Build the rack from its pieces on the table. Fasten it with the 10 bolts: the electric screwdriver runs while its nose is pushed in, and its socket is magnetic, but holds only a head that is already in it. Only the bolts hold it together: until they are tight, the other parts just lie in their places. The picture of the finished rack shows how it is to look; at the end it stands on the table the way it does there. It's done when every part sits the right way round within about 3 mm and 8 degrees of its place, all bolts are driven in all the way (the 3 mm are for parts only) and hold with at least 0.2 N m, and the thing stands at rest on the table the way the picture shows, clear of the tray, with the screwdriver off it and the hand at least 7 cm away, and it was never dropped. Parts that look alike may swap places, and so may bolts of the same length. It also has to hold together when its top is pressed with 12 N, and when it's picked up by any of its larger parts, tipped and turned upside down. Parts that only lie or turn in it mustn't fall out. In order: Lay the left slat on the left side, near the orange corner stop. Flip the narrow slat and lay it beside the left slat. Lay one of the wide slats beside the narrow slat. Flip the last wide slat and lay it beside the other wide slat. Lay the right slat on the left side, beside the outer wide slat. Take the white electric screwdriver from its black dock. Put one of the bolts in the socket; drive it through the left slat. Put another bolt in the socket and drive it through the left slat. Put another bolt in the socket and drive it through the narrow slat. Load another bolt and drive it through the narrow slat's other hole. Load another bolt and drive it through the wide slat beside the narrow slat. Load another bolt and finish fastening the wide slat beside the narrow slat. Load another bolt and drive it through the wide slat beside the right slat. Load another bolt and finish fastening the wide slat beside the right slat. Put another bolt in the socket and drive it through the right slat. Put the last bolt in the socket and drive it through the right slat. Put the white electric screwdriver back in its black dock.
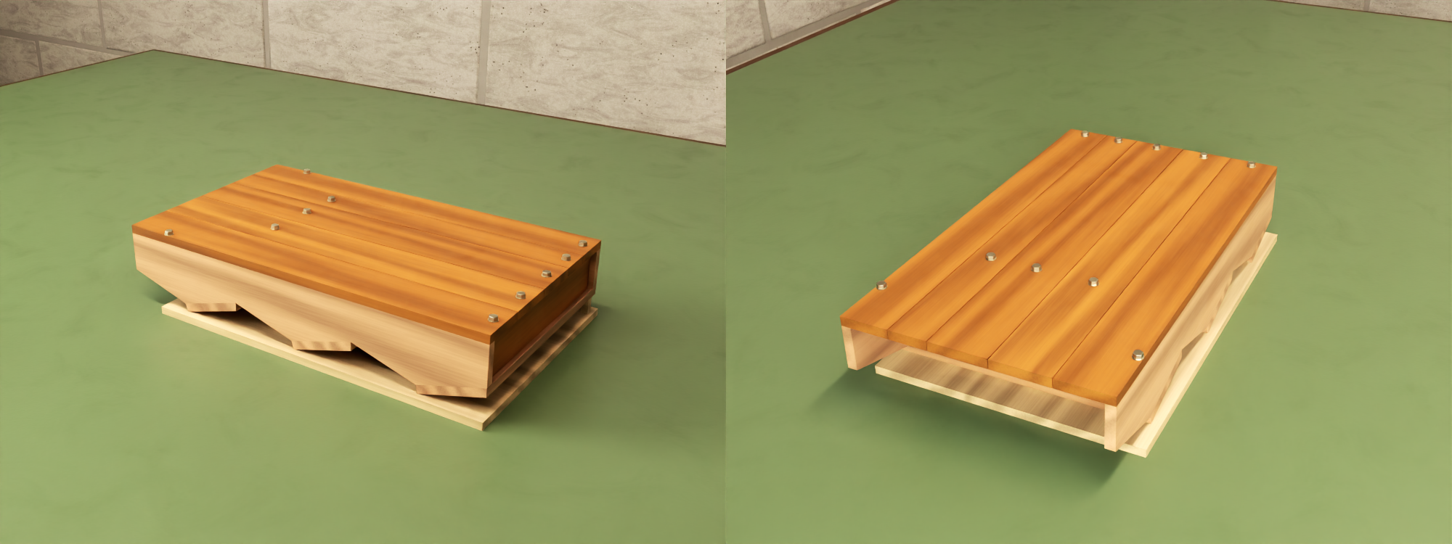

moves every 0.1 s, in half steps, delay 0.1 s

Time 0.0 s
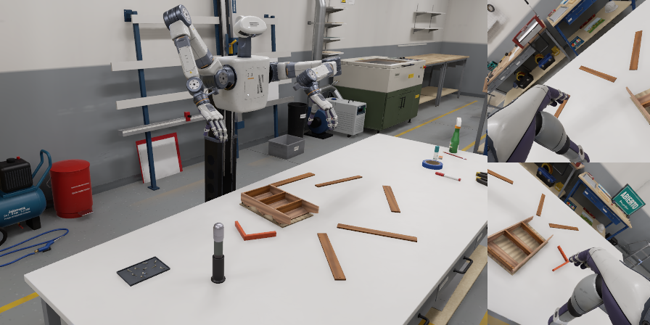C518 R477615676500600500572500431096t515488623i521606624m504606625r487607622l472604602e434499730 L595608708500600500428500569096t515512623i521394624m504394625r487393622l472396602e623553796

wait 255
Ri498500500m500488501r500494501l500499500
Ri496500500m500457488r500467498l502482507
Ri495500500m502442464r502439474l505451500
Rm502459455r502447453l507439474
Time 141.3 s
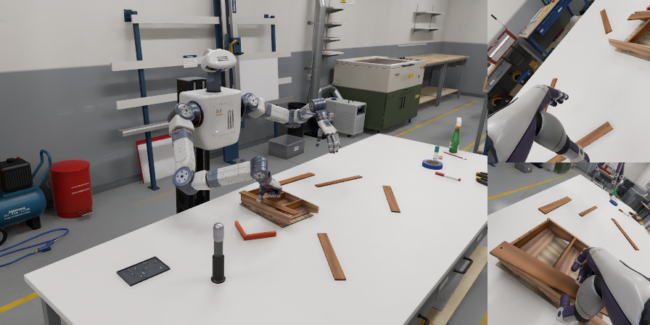C518 R532680660490598515571497571028t516517607i516577607m506543574r490540566l479539559e449658657 L612648748500600500457500590096t515512623i521394624m504394625r487393622l472396602e584634843

R500510500
R500510500
R499512498
R500512500
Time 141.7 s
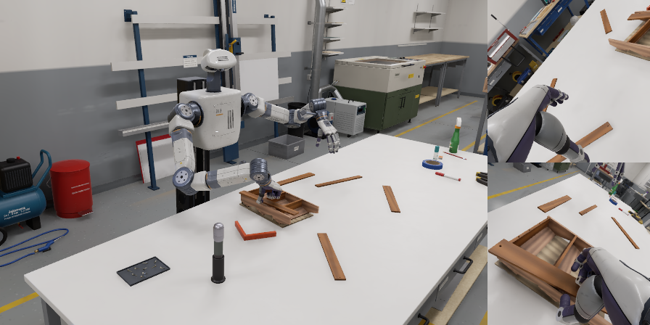C518 R532683660490598515571497570028t516517607i516577607m506543574r490540566l479539559e449659657 L612648748500600500457500590096t515512623i521394624m504394625r487393622l472396602e584634843

R498510501
R498506501
hold
R500502500
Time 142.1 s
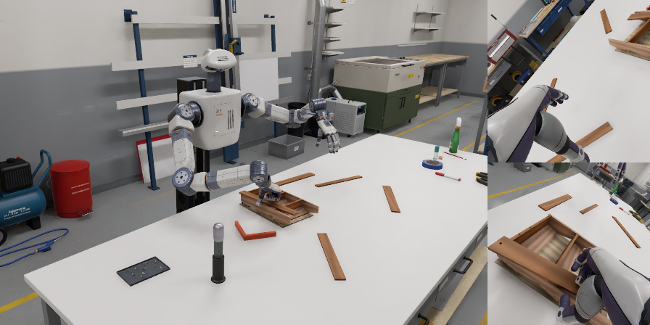C518 R532684660490598515571497570028t516517607i516577607m506543574r490540566l479539559e448660658 L612648748500600500457500590096t515512623i521394624m504394625r487393622l472396602e584634843

hold
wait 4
Rt500501500i500498500
Rt501504500i500495501
Rt501503500i500498500
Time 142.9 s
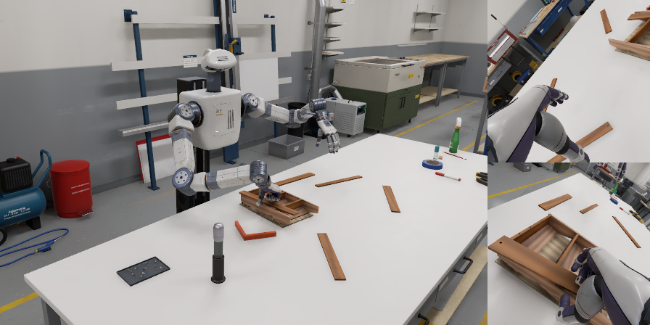C518 R532685660490598515571497570027t516518607i516576607m506543574r490540566l479539559e448660658 L612648748500600500457500590096t515512623i521394624m504394625r487393622l472396602e584634843

Rt501509498i501493498m500500498r500500498l500500498
Rt501514496i502488495m500500497r500500497
Rt501516495i502485494m500500497r500500497l501500497
Rt501510497i502490497m500500497r500500497
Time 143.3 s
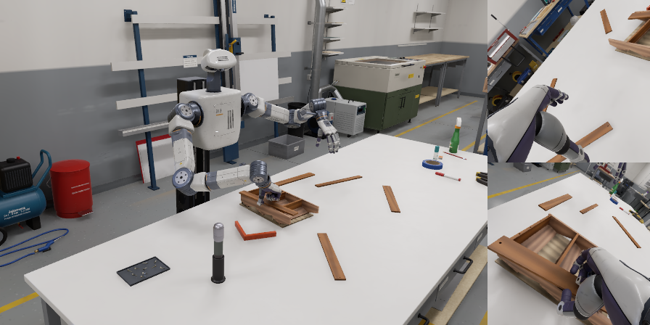C518 R532684660490598515571497570016t517526606i517570606m506543572r490540564l479539558e448660658 L612648748500600500457500590096t515512623i521394624m504394625r487393622l472396602e584634843

Rt501513495i502487495m500500497r500500497l501501498
Rt501514495i502486495m500500497r500500497l500500498
Rt502516494i503484494m500500497r500500497l500500498
Rm500500497l500500498
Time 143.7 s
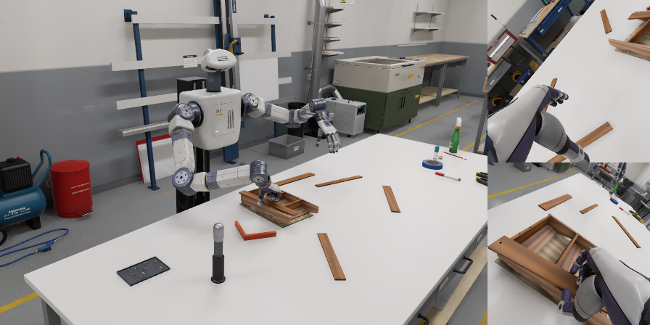C518 R532684660490598515571497570016t517526606i517570607m506543568r490540560l479540555e448660658 L612648748500600500457500590096t515512623i521394624m504394625r487393622l472396602e584634843

Rt502517493i503484493m500500497r500501497l500501498
R500502500t501517493m500500497l500501498
Rm500501498
Rr500501499l500501499
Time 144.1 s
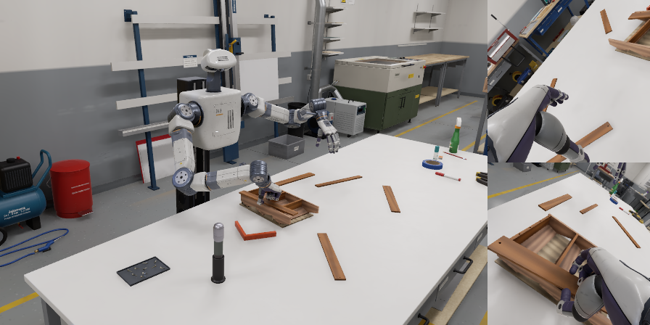C518 R532684660490598515571497570016t518526607i518569607m506544564r490541557l479541552e448660658 L612648748500600500457500590096t515512623i521394624m504394625r487393622l472396602e584634843

Rm500501499
Rr499501499
Rr499501499
hold
Rr500501500
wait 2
R500500500
R500496500
R500492500
R500490500
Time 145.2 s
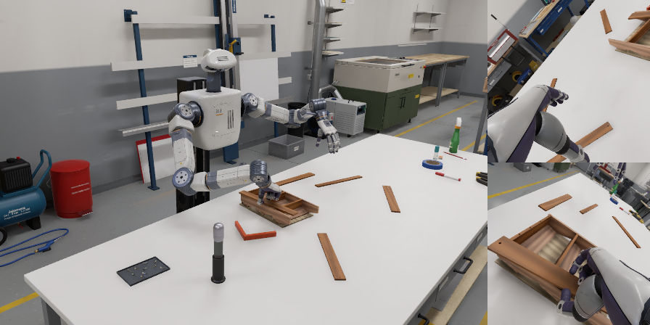C518 R532684660490598515571497570016t518526607i518569607m506545563r490543556l478542551e448660658 L612648748500600500457500590096t515512623i521394624m504394625r487393622l472396602e584634843

R500490500
R499490498
hold
R500496500
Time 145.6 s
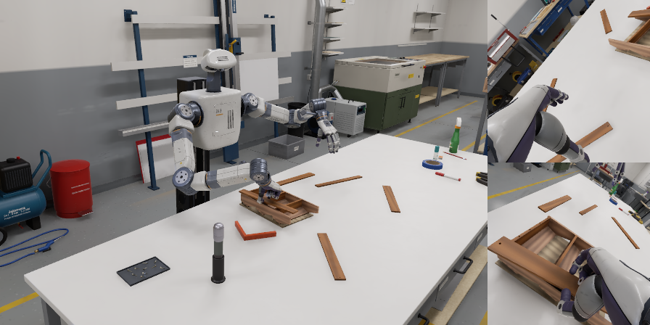C518 R532682660490598515571497570016t518526607i518569607m506545563r490543556l478542551e448659657 L612648748500600500457500590096t515512623i521394624m504394625r487393622l472396602e584634843

hold
hold
hold
hold
hold
hold
Rt501517492
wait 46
R499500498500502500500
R497502497500506500500
R494502495502512499500
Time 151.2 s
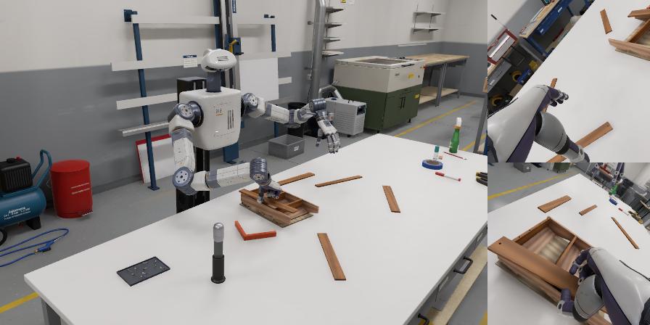C518 R532682660490598515572497569016t518526607i518569607m506545563r490543556l478542551e448659657 L612648748500600500457500590096t515512623i521394624m504394625r487393622l472396602e584634843

R492504494502516499500
R492506494502516499500
R493508496
R498508499500504500500
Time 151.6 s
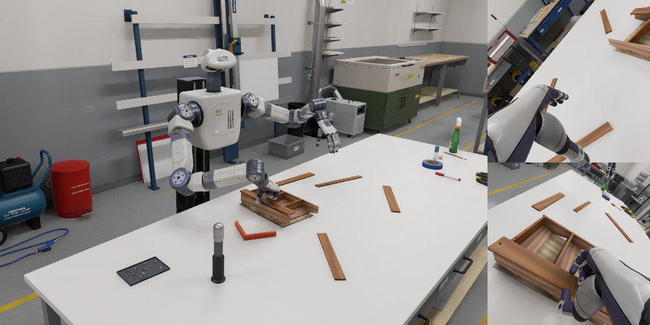C518 R531683659492598517578496563016t518526607i518569607m506545563r490543556l478542551e445660658 L612648748500600500457500590096t515512623i521394624m504394625r487393622l472396602e584634843

hold
R502504499
hold
hold
hold
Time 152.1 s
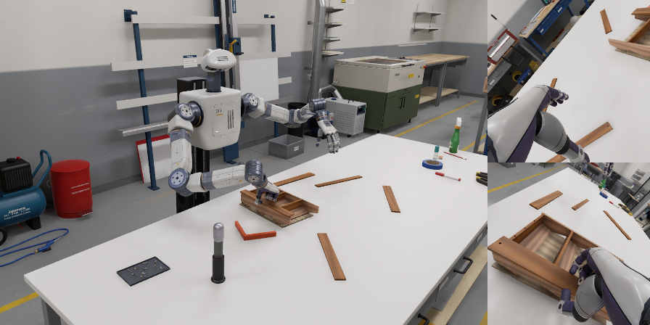C518 R531684658492598517579496561016t518526607i518569607m506545563r490543556l478542551e444661658 L612648748500600500457500590096t515512623i521394624m504394625r487393622l472396602e584634843

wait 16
R502502499499500498500t500511496i501490497
Rt500502499i500498499
Rt500498500i500502500
Rt500497501i500503500
Rt500497500
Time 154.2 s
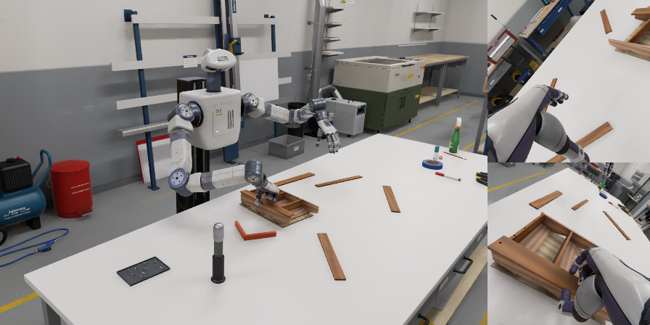C518 R531684658493598516579495561018t518525607i518570607m506545563r490543556l478542551e444661658 L612648748500600500457500590096t515512623i521394624m504394625r487393622l472396602e584634843

Rt500497500m500499502r500499502l500499501
Rt499498499i499500500m500499506
Ri499500500m500498507r500498506l500498505
Rm500499507r500499504l500499504
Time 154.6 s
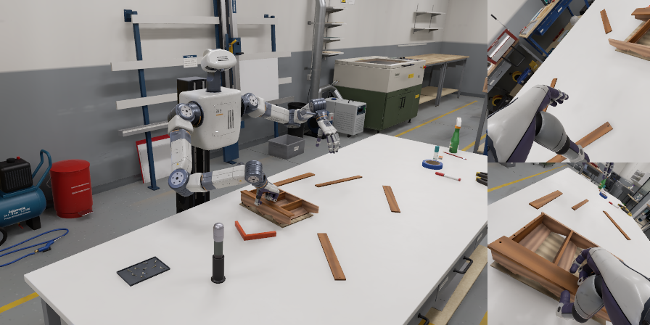C518 R531684658493598516579495561021t517522607i517572608m506544565r490542558l478541552e444661658 L612648748500600500457500590096t515512623i521394624m504394625r487393622l472396602e584634843

Rm500500505
Rr500500502l500500502
R499500498501500498500m500501502
R499498498507500494500r500500502
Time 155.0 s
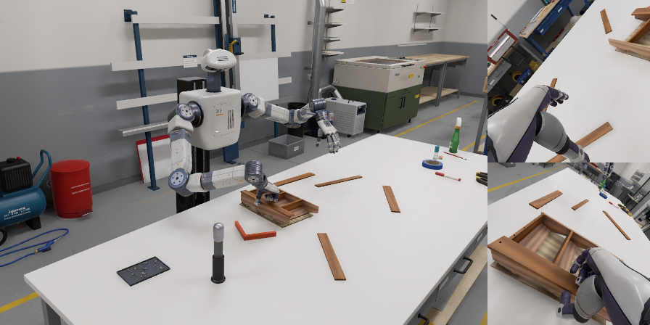C518 R531684658493598517579495561021t517522606i517572607m506543573r490541562l478540556e444661658 L612648748500600500457500590096t515512623i521394624m504394625r487393622l472396602e584634843

R498496499513500486500r500500503l501500502
R498494499517500478500
R500496500518500476500
R502496501515500479500
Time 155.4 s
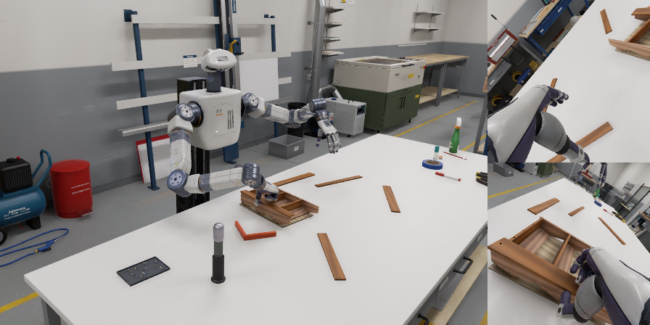C518 R531683658501597523578485561021t517522606i517572607m506544574r490541565l479539559e442663659 L612648748500600500457500590096t515512623i521394624m504394625r487393622l472396602e584634843

R508498506509500489500
R508500506
R508502506
R506502505
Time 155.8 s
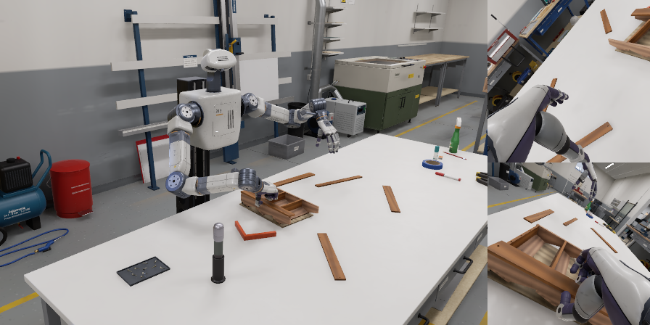C518 R532682659510595530576473559022t517522606i517572607m506544574r490541566l479540559e441665661 L612648748500600500457500590096t515512623i521394624m504394625r487393622l472396602e584634843

R503500503
R501498502
R498496499
R495492497
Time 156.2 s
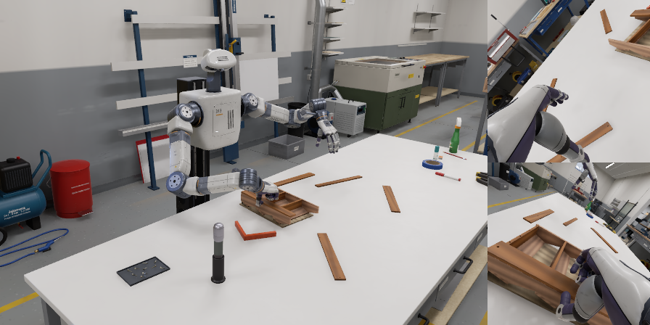C518 R533683660510595530576473559022t516521606i517572607m506544574r490541566l479540559e442665661 L612648748500600500457500590096t515512623i521394624m504394625r487393622l472396602e584634843

R495484497
R498472499
R502458501
R505452503
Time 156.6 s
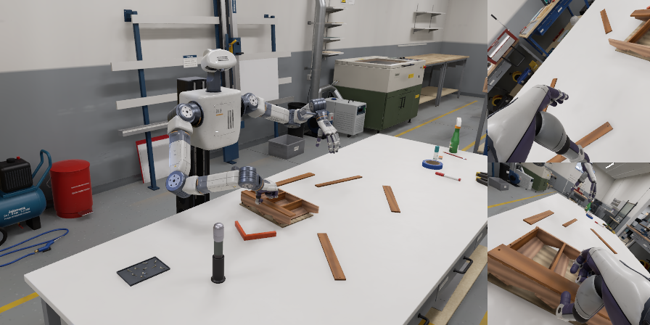C518 R532679660510595530576473559022t517521606i517572607m506544574r490541566l479540559e441664661 L612648748500600500457500590096t515512623i521394624m504394625r487393622l472396602e584634843

R506454505
R503466503
hold
R500494500
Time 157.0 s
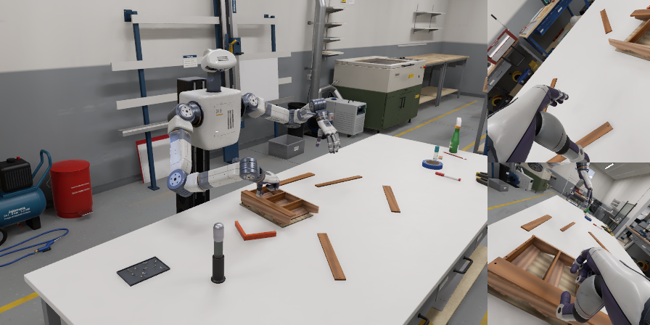C518 R533671660510595530576473559022t517522606i517572607m506544574r490541566l479540559e443662659 L612648748500600500457500590096t515512623i521394624m504394625r487393622l472396602e584634843

hold
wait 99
Li499500500m500513500r500505501
Li496500500m500539491r500528499l501515506
Li495500500m501555468r501559478l505546502
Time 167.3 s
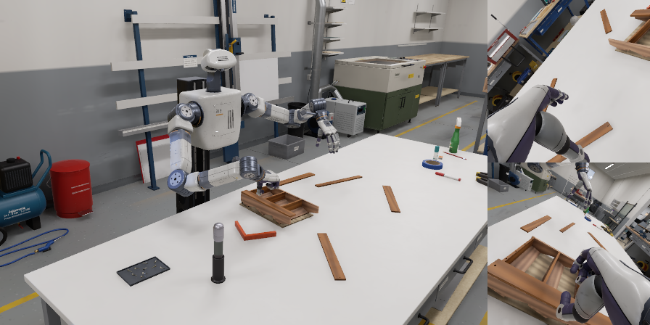C518 R533670660510595530576473559022t517522606i517572607m506544574r490541566l479540559e443661658 L612648748500600500457500590096t515512623i521394624m504397625r487394622l472396602e584634843

Li496500500m502544454r502557452l507562477
Lm502520462r503531449l505544453
Lm501505481l502515461
Ll500500480
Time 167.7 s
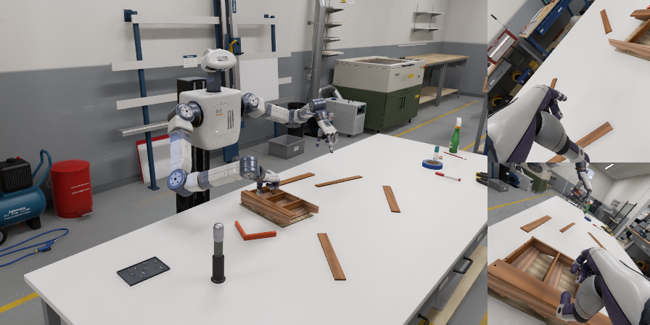C518 R533670660510595530576473559022t517522606i517572607m506544574r490541566l479540559e443661658 L612648748500600500457500590072t515512623i516395624m506456580r490460577l478461580e584634843

hold
Lr500500499l501500498
Ll501500499
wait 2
R497494497 L504504501t500489501i499516500
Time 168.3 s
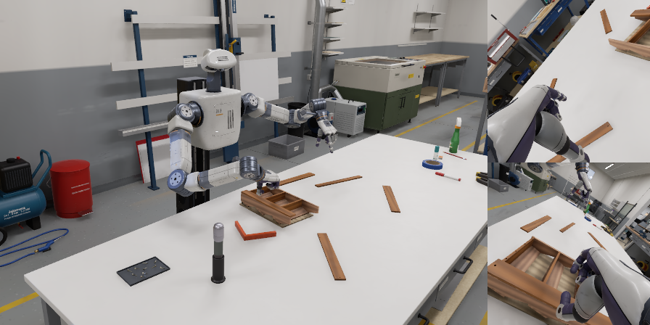C518 R533670660510595530576473559022t517522606i517572607m506544574r490541566l479540559e443661658 L612648748500600500457500590072t515512623i516395624m506457575r490460566l479461560e584634843

R494486493 L512512505499500502500t500488501i499517499
R486468487 L524526512497498505500t500488500i500514494
R478450483 L539540520493496506500t500490496i501513483
R467434474498504501500 L556552527492496509500t500488489i501511485
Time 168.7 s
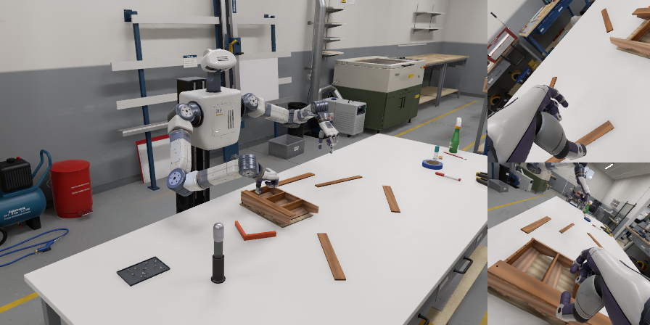C518 R531666659510595530576473559022t517522606i517572607m506544574r490541566l479540559e443660657 L615651750498600499456500590048t515498624i515415620m506457575r490460566l479461560e584634844

R459428466496510501500 L568562532493496510500t500488484i501509491
R451430462494522502500 L572566533491496511500t501490487i501503498
R444436458491534505500 L572566531491496511500t500497498i501504499
R440448453490548507500 L562556528492496509500t500493501i502510497m500500498r500499498l500500498
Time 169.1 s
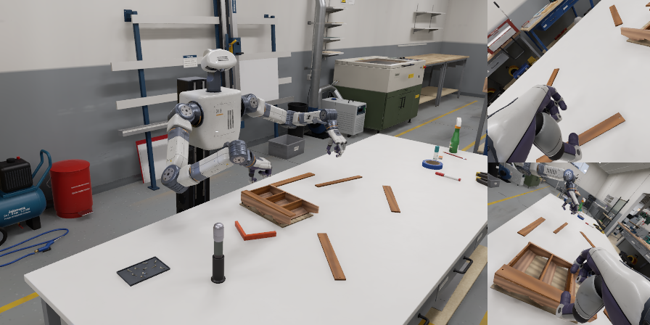C518 R523653652512596526582475552022t517522606i517572607m506544574r490541566l479540559e438655653 L628663756491599492454503589027t516483608i517426608m506457575r490460566l479461560e580636848

R440456451488556510500 L545544520496496507500t500485498i502516494m500500497r500500497l501500497
R439462449487562512500 L529530512497496505500t502478492i503518492m500500497r500500497
R437462448485566513500 L514516506t502486492i502509497m500500497r500500497l501499497
R437466448487564514500 L507504504t500511500i497485506m500500502r500500502l500500502
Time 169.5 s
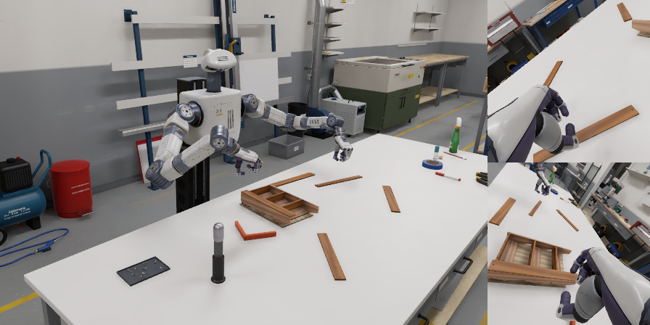C518 R511644641513598513597485519022t517522606i517572607m506544574r490541566l479540559e423649651 L636671759486598488452503587000t517465605i520444600m506457571r490460563l479461557e579640847

R435464448490564515500 L502502501i497482507m500500502r500500502l500500502
R440466451492562517500 Li497486504m500500502
R450470456494556516500 Lm500500502r500500502l500500501
R461476466495544512500 L500500500
